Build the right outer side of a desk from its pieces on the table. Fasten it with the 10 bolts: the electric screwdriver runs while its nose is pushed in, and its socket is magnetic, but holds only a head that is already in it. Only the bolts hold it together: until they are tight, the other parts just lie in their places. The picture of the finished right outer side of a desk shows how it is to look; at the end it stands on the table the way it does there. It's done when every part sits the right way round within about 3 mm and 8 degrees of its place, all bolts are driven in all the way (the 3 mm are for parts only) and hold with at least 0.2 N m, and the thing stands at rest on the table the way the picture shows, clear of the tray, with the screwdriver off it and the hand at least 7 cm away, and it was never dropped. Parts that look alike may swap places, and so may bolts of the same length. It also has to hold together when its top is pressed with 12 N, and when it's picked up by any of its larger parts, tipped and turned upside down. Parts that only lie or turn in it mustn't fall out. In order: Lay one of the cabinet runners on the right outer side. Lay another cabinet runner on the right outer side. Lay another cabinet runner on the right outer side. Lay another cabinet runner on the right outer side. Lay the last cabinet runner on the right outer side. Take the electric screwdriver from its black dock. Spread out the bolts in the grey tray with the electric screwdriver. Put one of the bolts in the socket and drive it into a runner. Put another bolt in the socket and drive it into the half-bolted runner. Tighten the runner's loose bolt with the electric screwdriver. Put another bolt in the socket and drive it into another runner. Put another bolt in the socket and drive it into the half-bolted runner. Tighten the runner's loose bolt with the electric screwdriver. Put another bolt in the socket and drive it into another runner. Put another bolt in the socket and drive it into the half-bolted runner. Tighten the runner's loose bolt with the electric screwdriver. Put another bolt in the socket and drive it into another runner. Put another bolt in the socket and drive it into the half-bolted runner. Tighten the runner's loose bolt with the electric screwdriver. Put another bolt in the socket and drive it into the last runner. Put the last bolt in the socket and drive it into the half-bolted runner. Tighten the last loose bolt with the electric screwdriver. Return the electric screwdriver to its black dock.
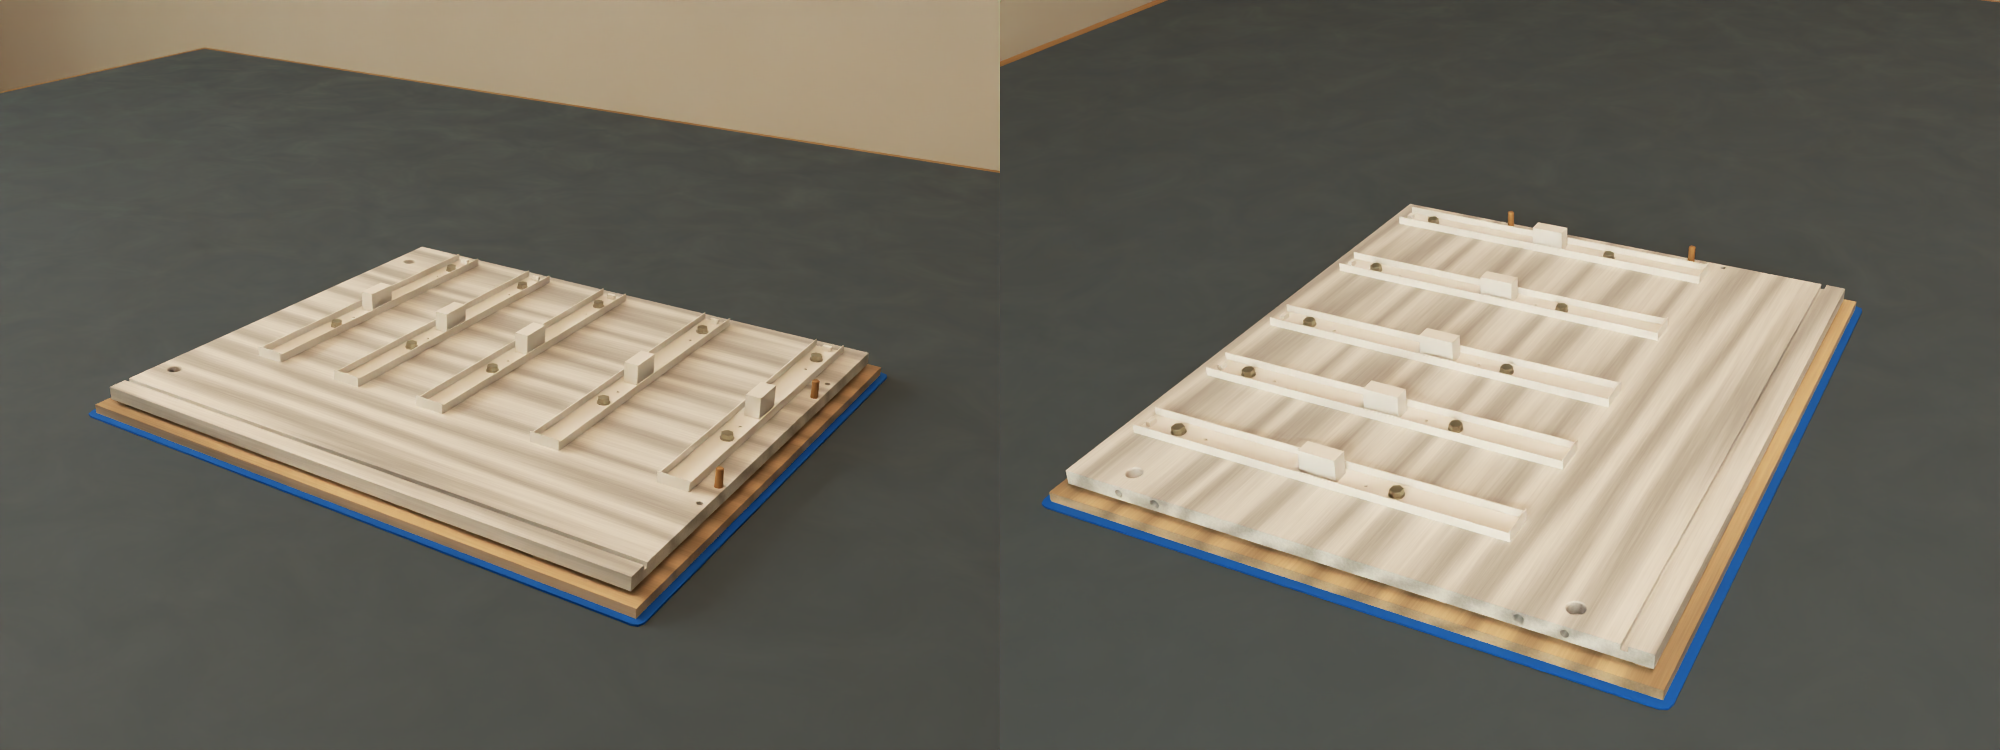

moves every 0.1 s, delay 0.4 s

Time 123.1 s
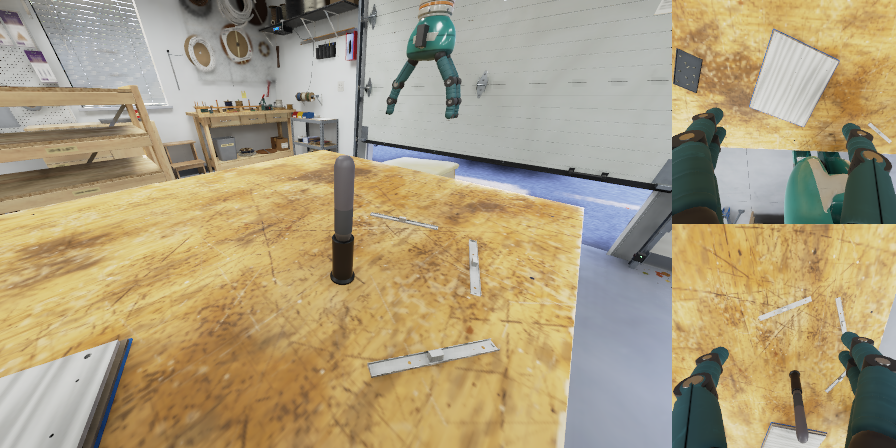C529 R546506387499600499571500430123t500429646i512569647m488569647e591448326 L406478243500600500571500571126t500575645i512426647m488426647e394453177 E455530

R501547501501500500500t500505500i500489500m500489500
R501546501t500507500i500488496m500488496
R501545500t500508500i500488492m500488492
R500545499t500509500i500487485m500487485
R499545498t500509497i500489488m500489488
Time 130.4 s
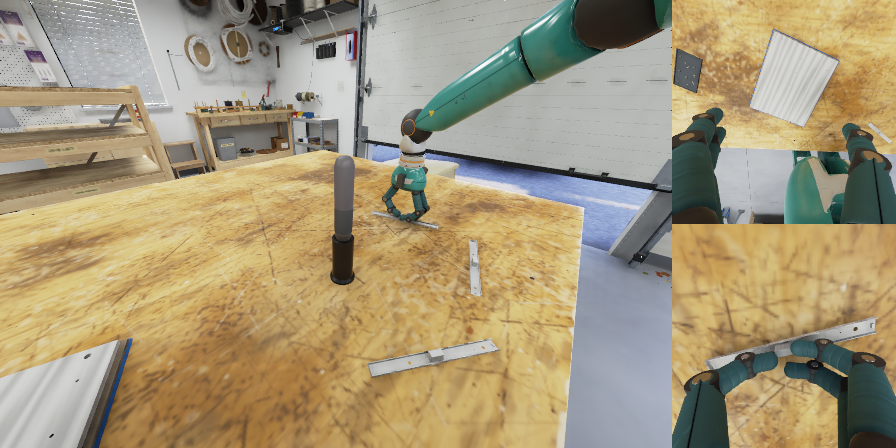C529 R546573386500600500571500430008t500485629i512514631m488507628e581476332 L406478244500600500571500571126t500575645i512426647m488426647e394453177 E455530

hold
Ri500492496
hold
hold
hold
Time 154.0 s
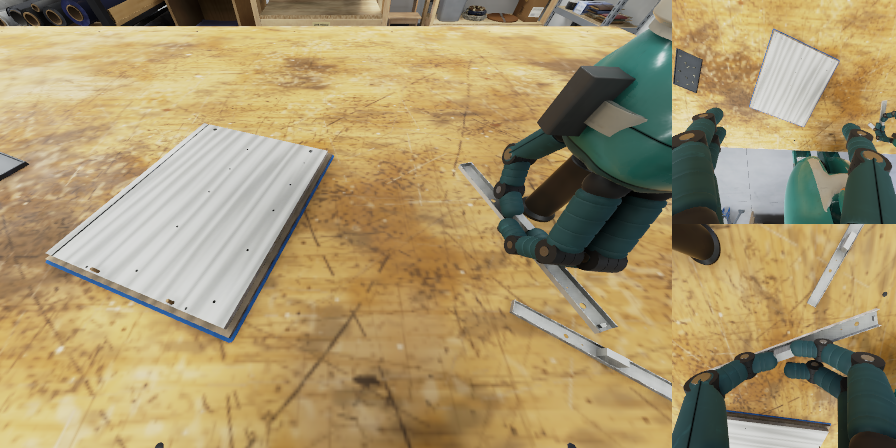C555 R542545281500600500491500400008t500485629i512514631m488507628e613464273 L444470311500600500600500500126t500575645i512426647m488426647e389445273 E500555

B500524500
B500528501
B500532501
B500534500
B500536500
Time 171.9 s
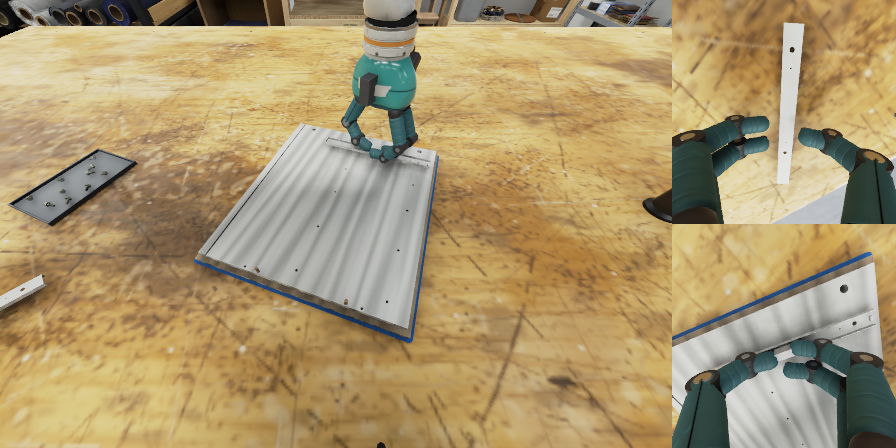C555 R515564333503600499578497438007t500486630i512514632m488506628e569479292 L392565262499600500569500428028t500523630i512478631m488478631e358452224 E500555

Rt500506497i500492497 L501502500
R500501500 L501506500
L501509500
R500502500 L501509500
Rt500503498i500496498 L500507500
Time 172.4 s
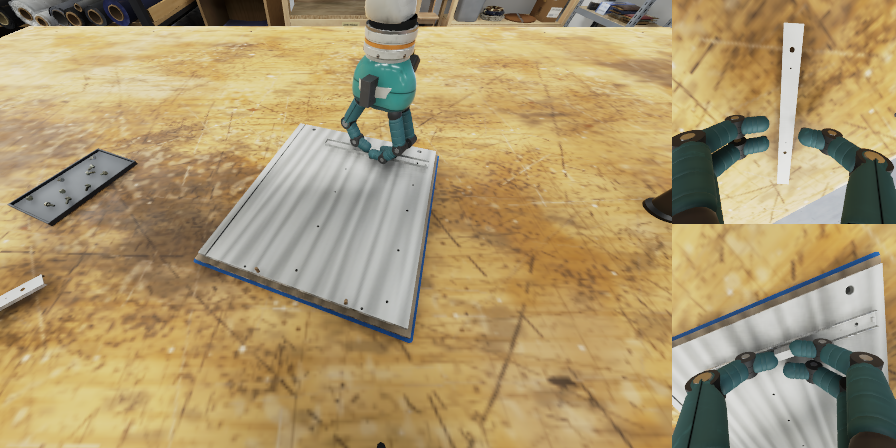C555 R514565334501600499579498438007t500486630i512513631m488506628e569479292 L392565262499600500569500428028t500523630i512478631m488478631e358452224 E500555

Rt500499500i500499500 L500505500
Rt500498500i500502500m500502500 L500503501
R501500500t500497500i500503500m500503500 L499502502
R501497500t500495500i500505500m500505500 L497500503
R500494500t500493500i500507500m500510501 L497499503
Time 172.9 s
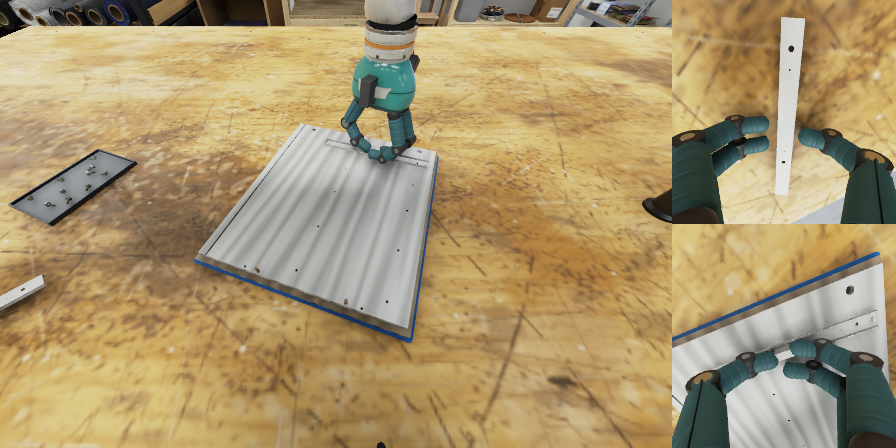C555 R514565334501600499579499438007t500486630i512513632m488506628e569479292 L393568262499600499569500428028t500523630i512478631m488478631e358455226 E500555

R499492500t500496500i500504500m500509502 L497498503
R499492500m500507502 L497498502
R499494500i500500499m500504501 L497497502
R500497500 L497498502
L494498498
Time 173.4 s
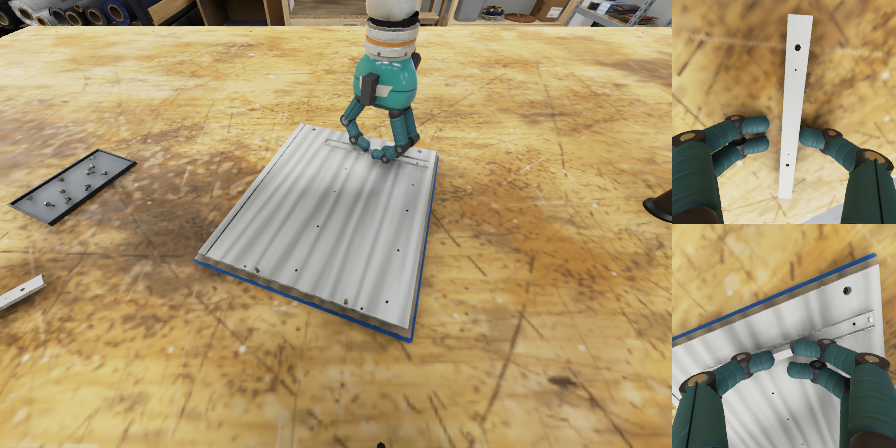C555 R514564334501600499579498438017t500481630i512518631m488512628e569479292 L392569263499600500569500428028t500523630i512478631m488478631e358456226 E500555

R500500500 L491499493
L488500490
L488501490
L489501493
L493501497
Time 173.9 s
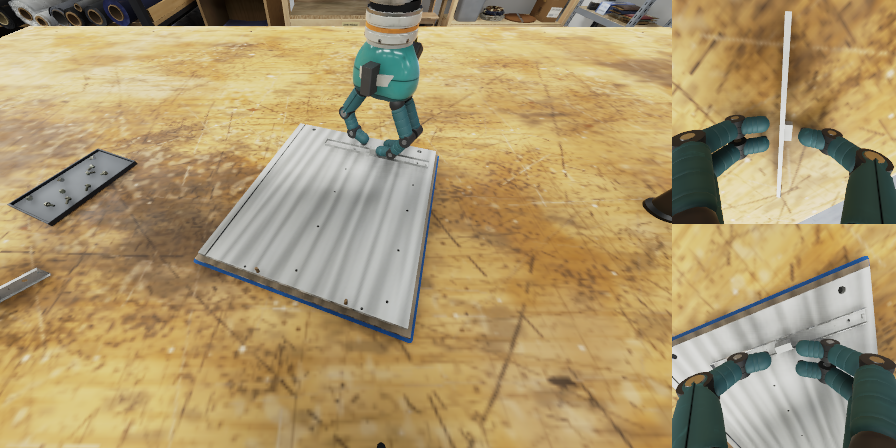C555 R514562334501600499579498438023t500479630i512520631m488519630e570477292 L390568264499600500569500428028t500523630i512478631m488478631e358454225 E500555

L495500502
L496499504
R501501500 L497499505
L497499504
L497500503
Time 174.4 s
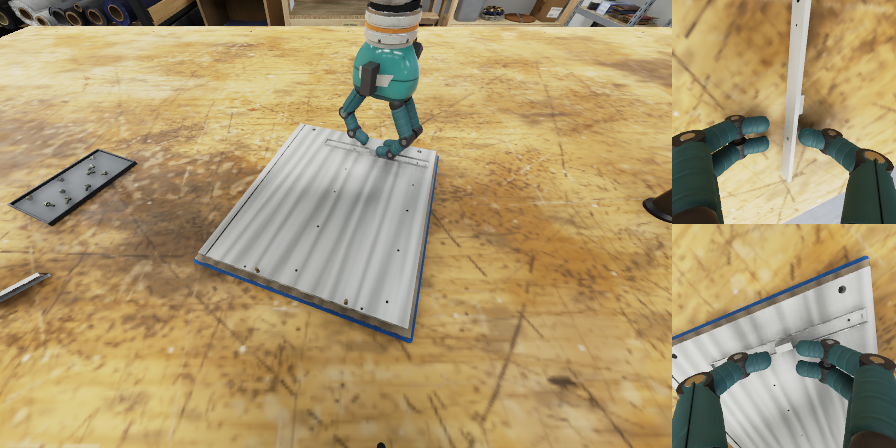C555 R514561334501600499579499438023t500479630i512520630m488519630e570477292 L385568260499600500569500428028t500523630i512478631m488478631e358451222 E500555

L496500503
L497500503
L498500503
L498499501
L499496500i500501500m500501500
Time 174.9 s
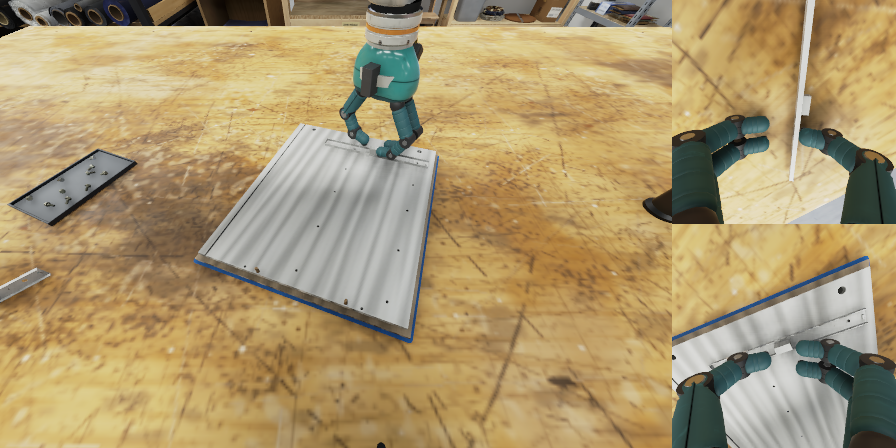C555 R514562334501600499579498438023t500479630i512520630m488519630e570477292 L383568262499600500569500428028t500523630i512478631m488478631e358451223 E500555

L500493500500497500500
L501492501500493500500t500499500
L503494502500485500500
L505498503500474500500i500501500m500501500
L507500505500465500500
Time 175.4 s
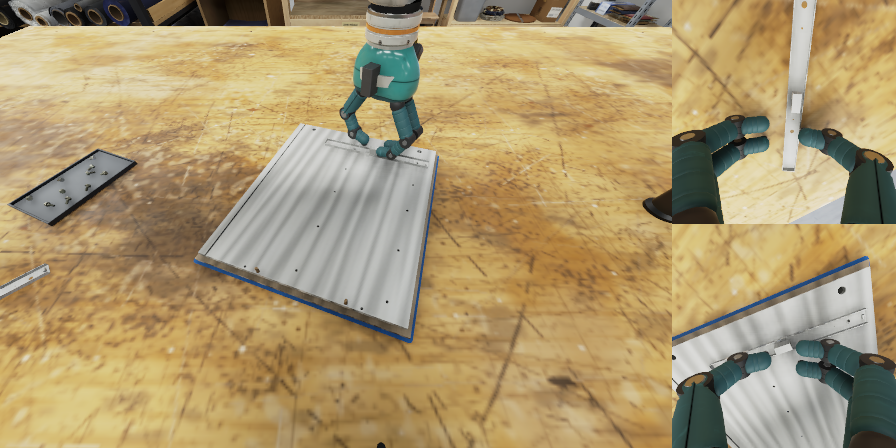C555 R514562334501600499579498438023t500479630i512520630m488519630e570477292 L381567263499600500569500428028t500523630i512478631m488478631e358450223 E500555

L508500506501460500500
L508500506501458500500t500499499i500501500m500501500
L508501505500458500500t500497498i500503499m500503499
L508501505500460499500t500496498i500503499m500503499e500504506
L507501505501464500500t500496499i500504499m500504499
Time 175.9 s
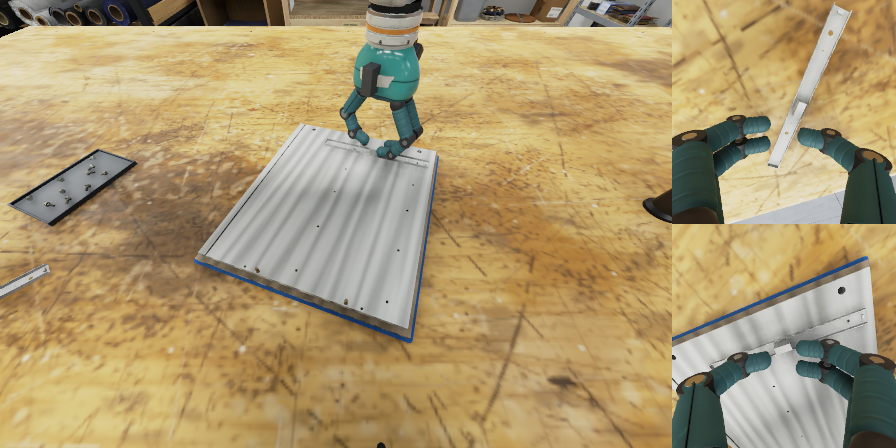C555 R514562334501600499579498438023t500479630i512520630m488519630e570477292 L383565264499600499590500457026t500522630i512479630m488479630e358450223 E500555

R500500500 L505500504500473500500t500501502i500499501m500499501
L503499502500484500500t500502502
L501500501500493500500
Lt500501500
hold
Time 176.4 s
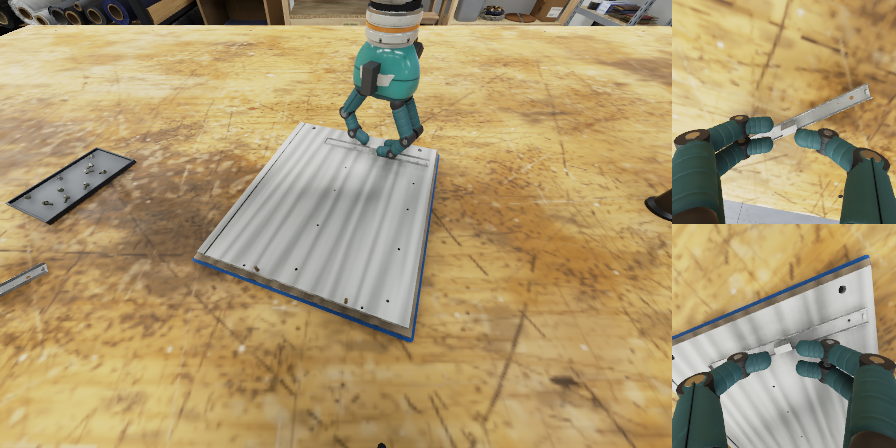C555 R514562333501600498579498438023t500479630i512520630m488519630e570477293 L388565267500600500596500529019t500518628i512482630m488482630e358452225 E500555

L500500500
hold
hold
hold
hold
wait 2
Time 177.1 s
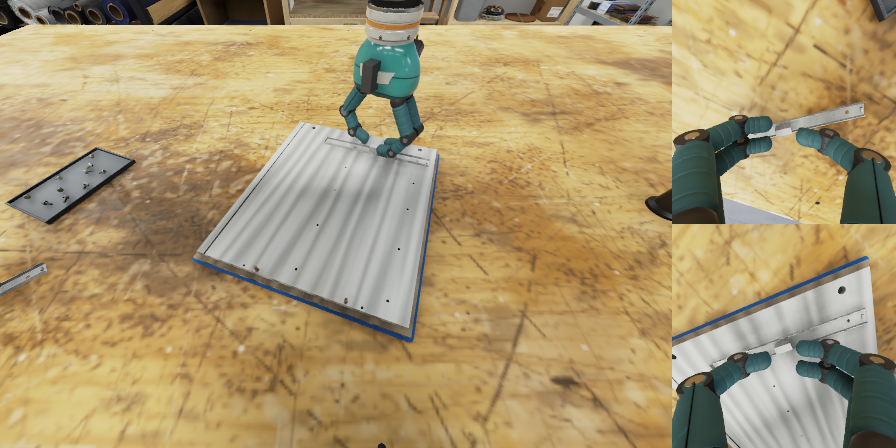C555 R514561334501600499579498438023t500479630i512520630m488519630e570477293 L388564267500600500590500543023t500520630i512481631m488481631e358452225 E500555

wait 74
R500498500 L500503500
R500494500 L500506501
R501486500 L500508500
R501479500 L500508500
R501473500 L500506500
R501469500 L499505500
R500467501
R498468501 L500502500t500496500i500503500m500503500
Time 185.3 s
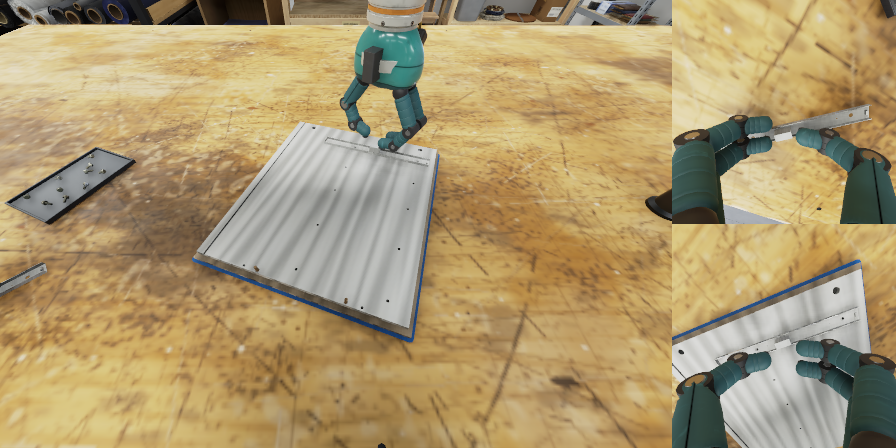C555 R515557334501600499579499438023t500479630i512520630m488519630e571475293 L388567268500600500590500543023t500520630i512481631m488481631e358454226 E500555

R498468500 Lt500498500i500501500m500501500
R500467499 Lt500497499i500503499m500503499
R504467497499502500500 Lt500496498i500504498m500504498
R508468495500503500500 Lt500496498
R519468490500506500500e521478491 Lt500497499i500503499m500503499
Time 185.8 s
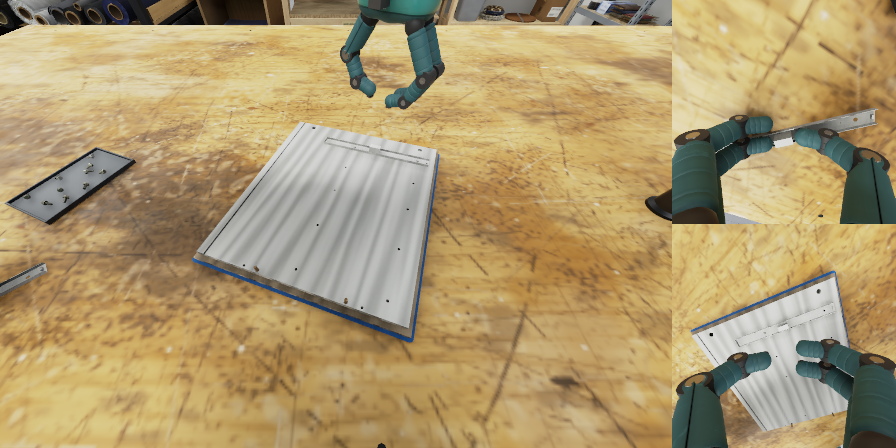C555 R514540334501600499579499438023t500479630i512520630m488519630e574466293 L388568268500600500590500543020t500518629i512482631m488482631e358456226 E500555

R529467486500509500500 Lt500497499
R537467484500512500500 L499499499i500502500m500503500
R542471483499513500500 L500499499t500497499m500504499
R543469482499514500500 L500496501i500502500
R543472481499514500500 L500496501t500496499m500505499
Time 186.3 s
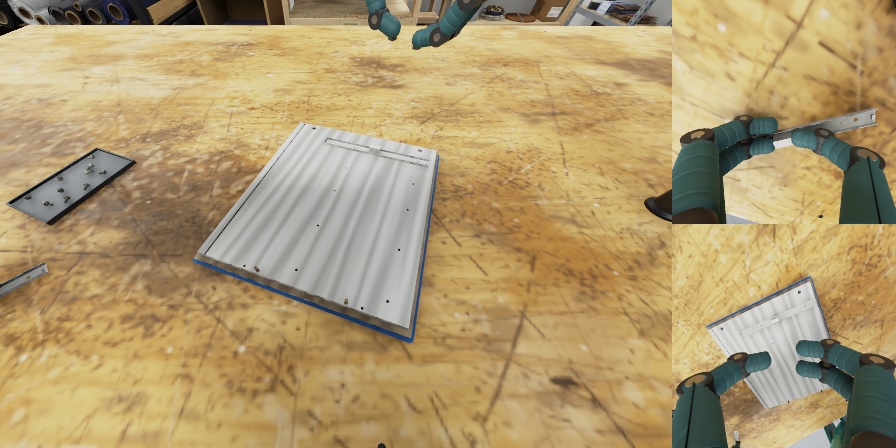C555 R520522331501600499574499433023t500479630i512520630m488519630e580456292 L388569268500600500590500543013t500515628i512486629m488485629e358456226 E500555

R542480481500513500500 L500496500
R541488482500513500500 L501495500i500501500m500506498
R542495483499514499500 L501495500t500496498i500501500
R543499483499514499500 L500496500
R542500483500513500500 Li500501500m500507497
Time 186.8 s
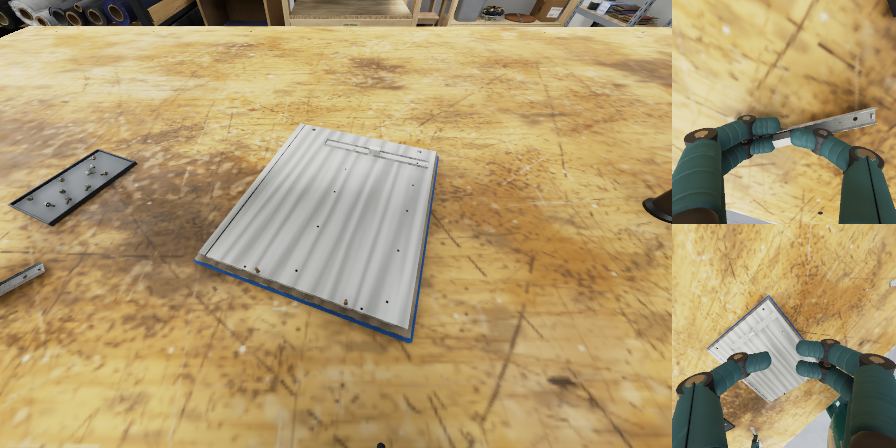C555 R542507321500600499556499417023t500479630i512520630m488519630e601446280 L388568268500600500590500543011t500514629i512488629m488485631e358456226 E500555

R541500482500513500500 L500499501
R542499481500514500500e524492464 Lt500495498i500501500
R543499481500514500500
R543499482500513500500
R544497482500513500500
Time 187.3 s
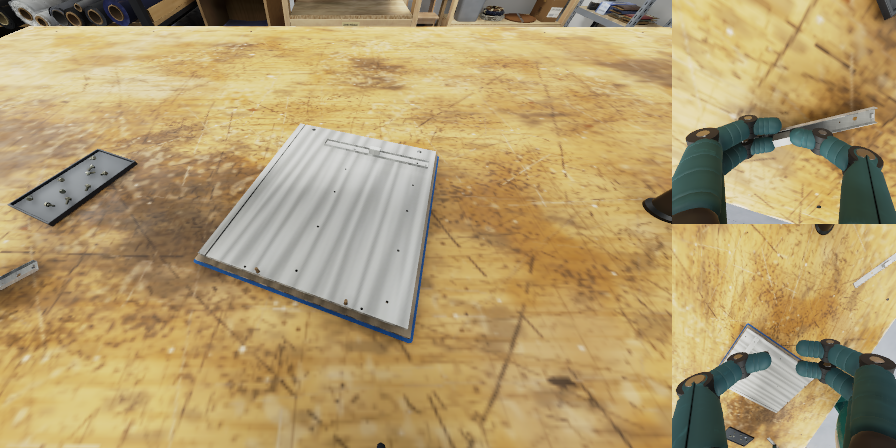C555 R565505312500600499533499406023t500479630i512520630m488519630e618443264 L388567268500600500590500543010t500514629i512490629m488485631e358454225 E500555

R544499482499513500500
R544499483499513499500
R542499483500514499500
R541500482500514500500
R540501481500514500500
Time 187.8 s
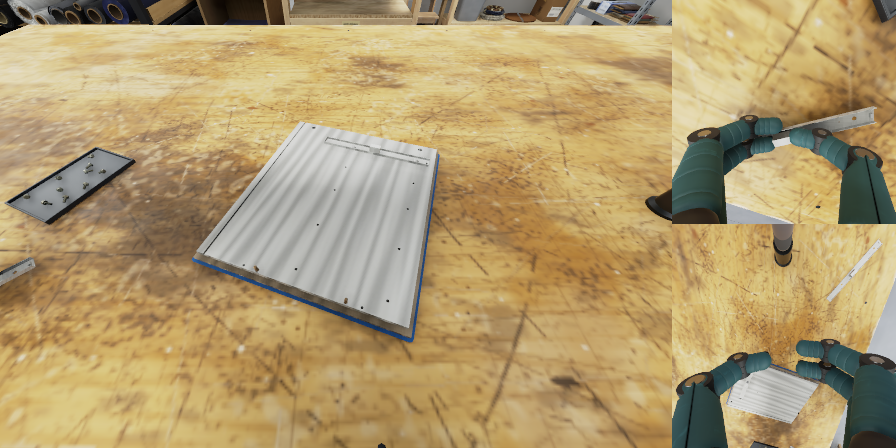C555 R588504302500600500509500400023t500479630i512520630m488519630e630439243 L388565268500600500590500543009t500514629i512490629m488484631e358453226 E500555

R540501481500513500500
R541501482500513500500
R541500482500514499500
R541501481500514499500
R541501481500513500500
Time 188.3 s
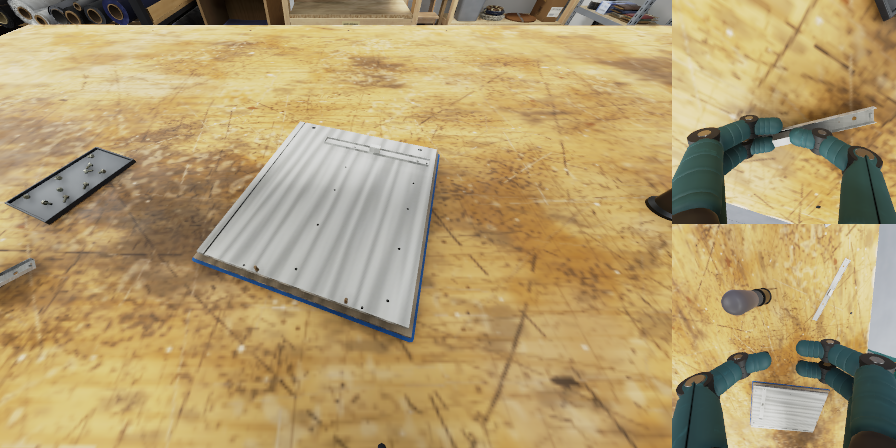C555 R610504292500600500483499401023t500479630i512520630m488519630e634436223 L388565268500600500590500543009t500514629i512490629m488484631e358453226 E500555

R542500482500513500500
R543499482500514500500
R541501482500514500500e499499486
R540504482500513499500
R541509482500513499500
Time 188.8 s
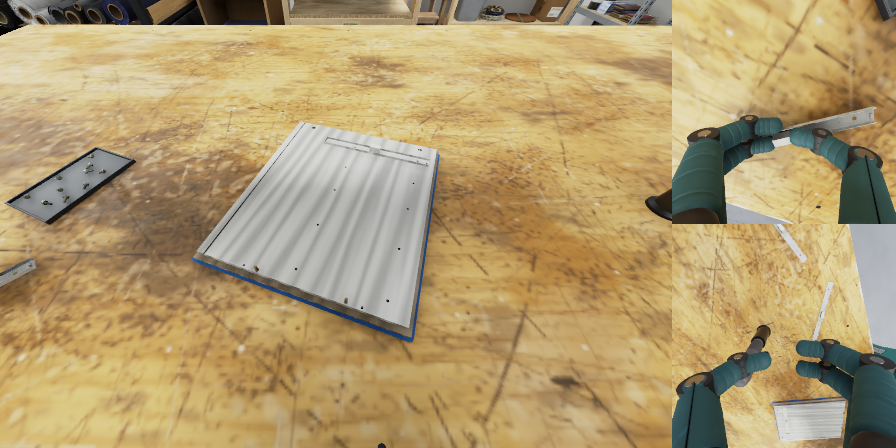C555 R632504282500600500459500409023t500479630i512520630m488519630e633433209 L388565268500600500590500543009t500514629i512490629m488484631e358453226 E500555

R541517482500513500500 Lt500496498
R541524482500514500500
R542530482500514499500
R541533483500513499500
R537534485500511500500
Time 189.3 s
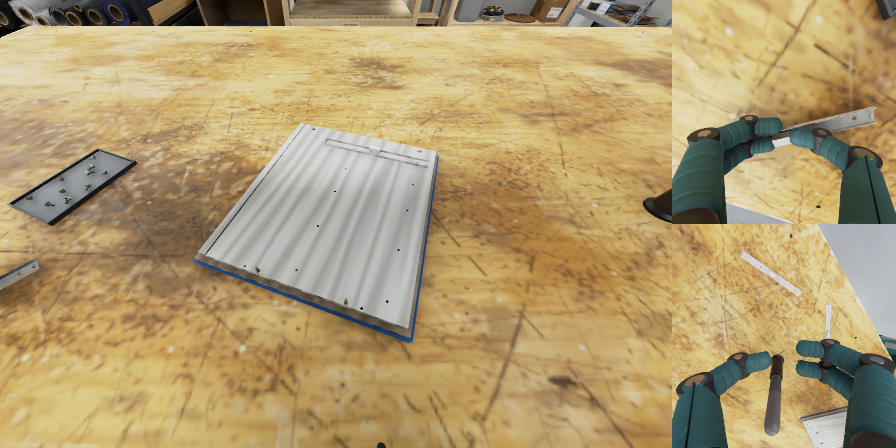C555 R654508272499600500438500422023t500479630i512520630m488519630e632433203 L388566268500600500590500543009t500514629i512490629m488484631e358454226 E500555

R528535488500509500500 Lm500508496
R518536492500506499500
R508536496
R502536498
R500536499
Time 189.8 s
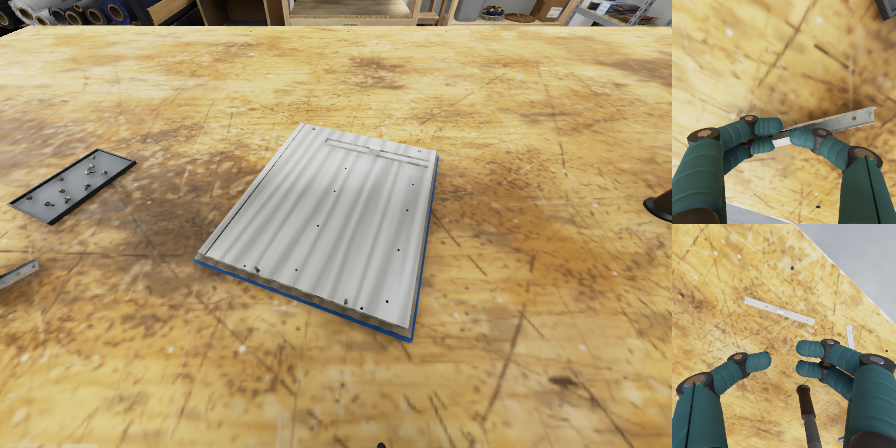C555 R675524263499600500421499438023t500479630i512520630m488519630e634435208 L388566268500600500590500543009t500514629i512490629m488485631e358454226 E500555

R500537499
R501537499
R500536500
R500534500e501516519
R499531500
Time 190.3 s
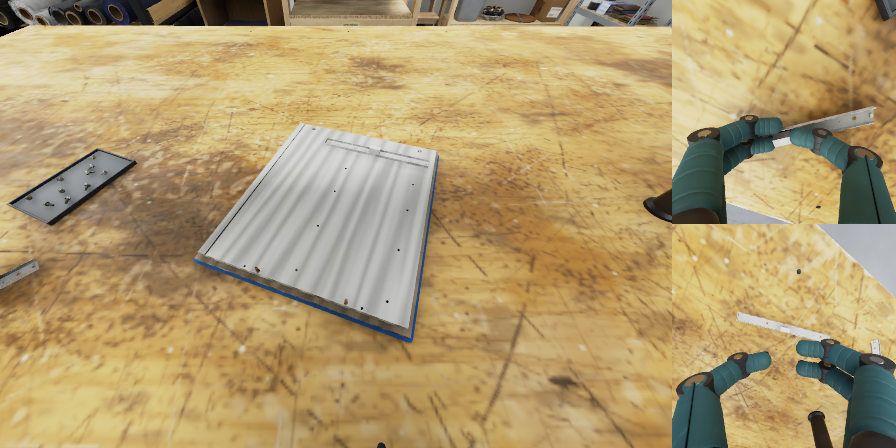C555 R679544262499600500419499441023t500479630i512520630m488519630e636441217 L388566268500600500590500543009t500514629i512490629m488485631e358454226 E500555

R499524501
R499517499
R500509500
R500504501
hold
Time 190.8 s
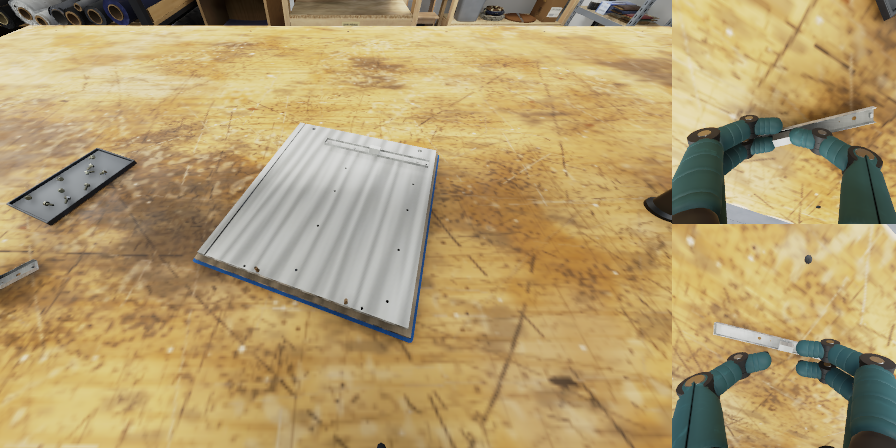C555 R678562262500600500419500441023t500479630i512520630m488519630e636451227 L388566268500600500590500543009t500514629i512490629m488485631e358454226 E500555

R500501500
hold
R500500500
hold
hold
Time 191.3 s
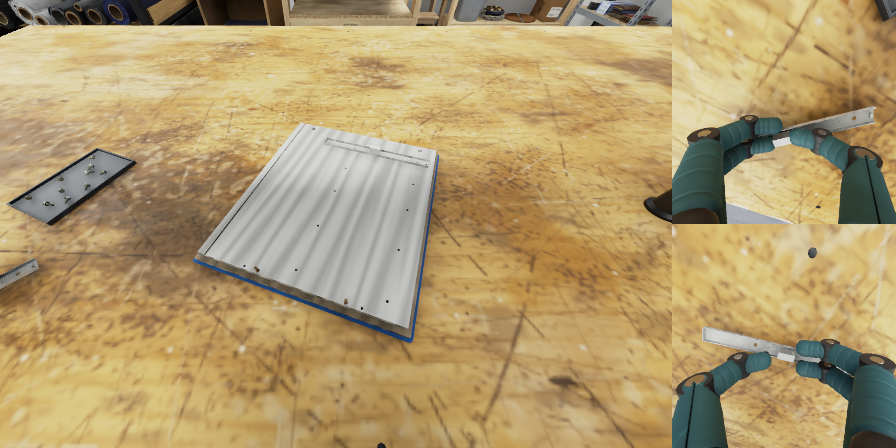C555 R678565262500600500419500441023t500479630i512520630m488519630e636454229 L388566268500600500590500543009t500514629i512490629m488485631e358454226 E500555

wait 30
Lm500508495
hold
hold
hold
hold
hold
hold
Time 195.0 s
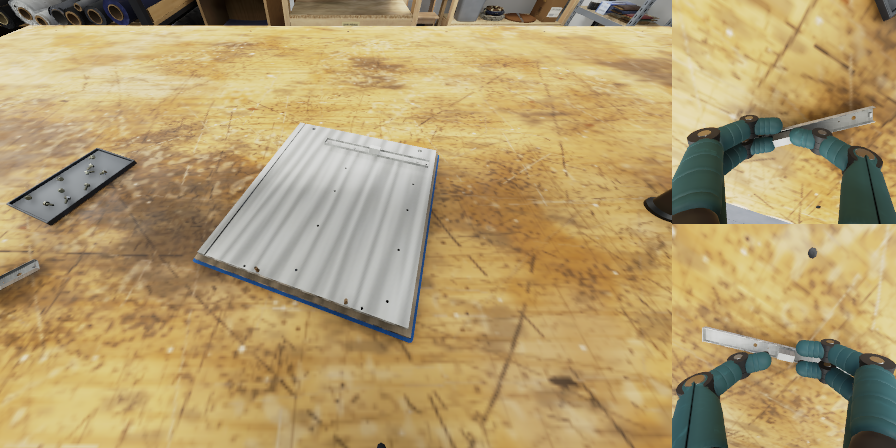C555 R678566262500600500419500441023t500479630i512520630m488519630e637454229 L388566268500600500590500543009t500514629i512490629m488485631e358454226 E500555

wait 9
L500499500
L500496499
L501491500
L503484501
L508481502500502500500
L517485504500505500500
L527492506500508500500
L536496508500510500500e501515518
L541498509500512500500
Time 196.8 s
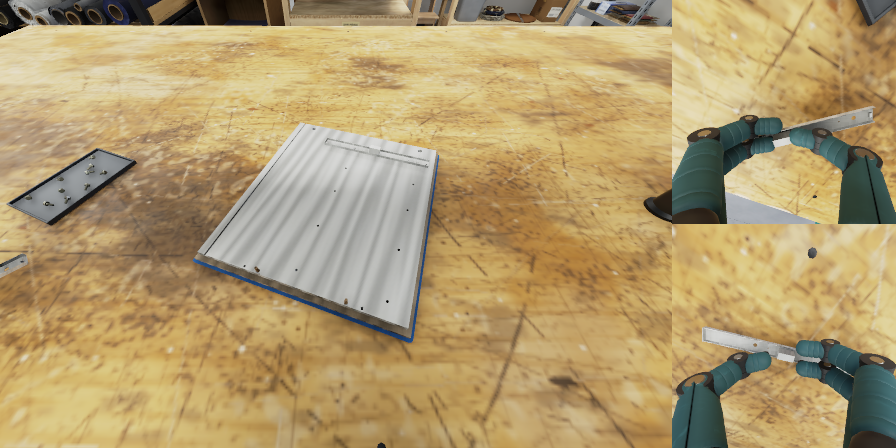C555 R678566262500600500419500441023t500479630i512520630m488519630e637454229 L389561268500600500591500542009t500514629i512490629m488485631e358451225 E500555

L543499510500512500500
L542497512500512500500
L542499511499512500500m500508496e510527531
L543499511500512500500
L543498512500512500500
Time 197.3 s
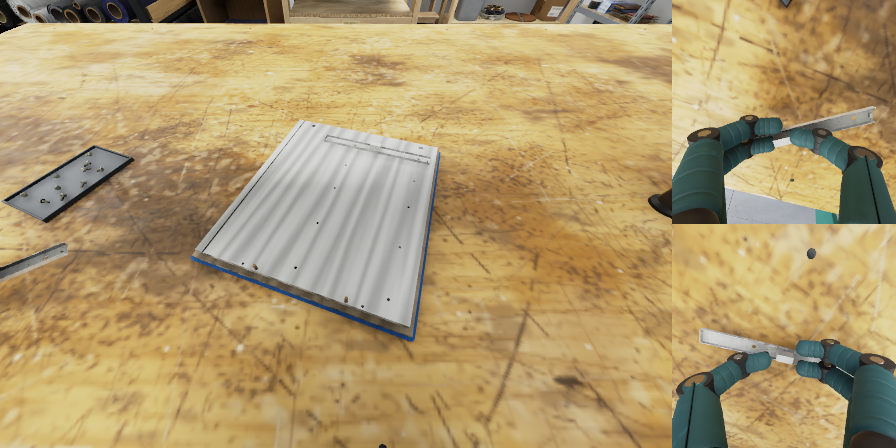C555 R681562262500600500419500441023t500479630i512520630m488519630e639450230 L409553271500600500597500526009t500514629i512490629m488485631e361452231 E500555

L543501509499512499500
L542499511500512499500
L541500511500512500500
L542500511500512500500
L542498511500512500500
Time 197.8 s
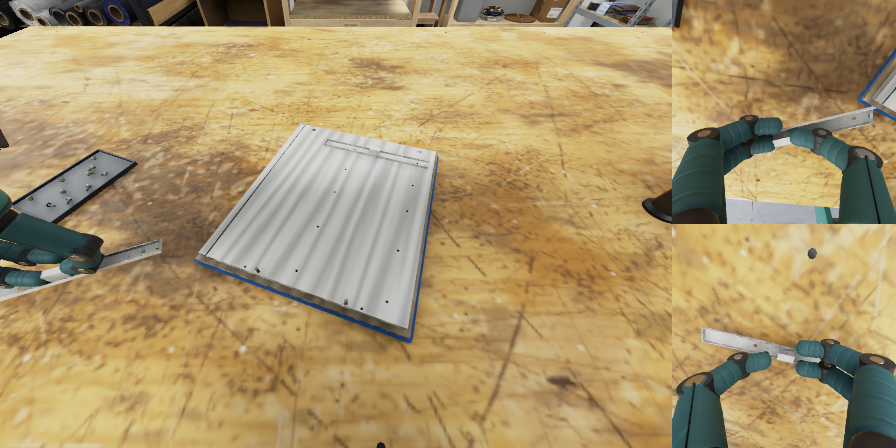C555 R678566261500600500419500441023t500479630i512520630m488519630e636455229 L429558277500600499600500504009t500514629i512490629m488485631e365471247 E500555

L542497510500512500500e533512533
L543497509501512500500
L544498509501512500500
L544498510500512500500
L544498510500512500500
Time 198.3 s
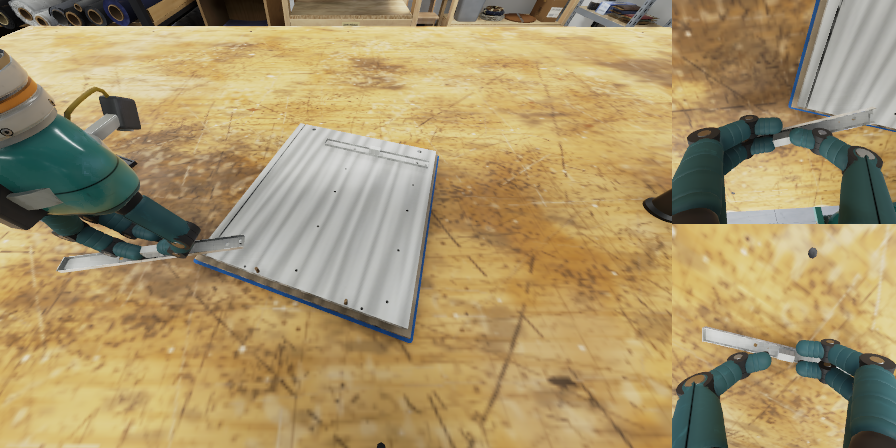C555 R678566262500600500419500441023t500479630i512520630m488519630e636454229 L452557283500600499598500481009t500514629i512490629m488485631e379483265 E500555

L544498510500513500500
L544498510500513499500
L543498509500512499500
L542499508500511500500
L539502507500511500500
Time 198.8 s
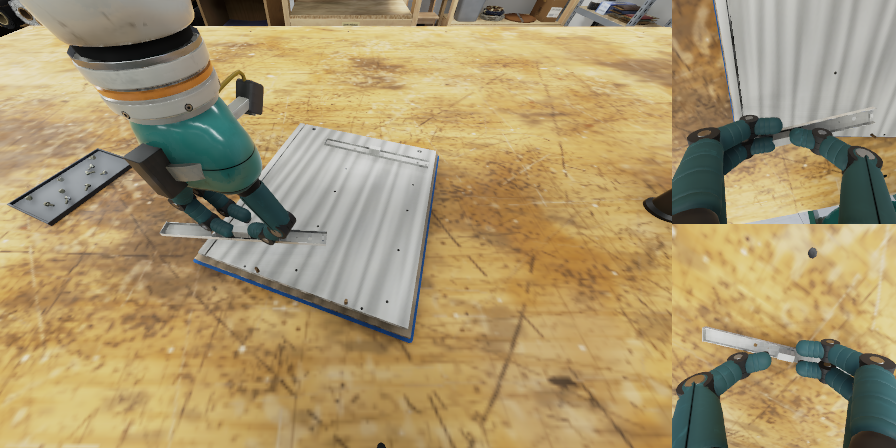C555 R678566262500600500419500441023t500479630i512520630m488519630e636454229 L475556288499600500592501460009t500514629i512490629m488485631e399488280 E500555

L530506506500509500500
L520509504500506499500
L510512503
L503514501
L501513500
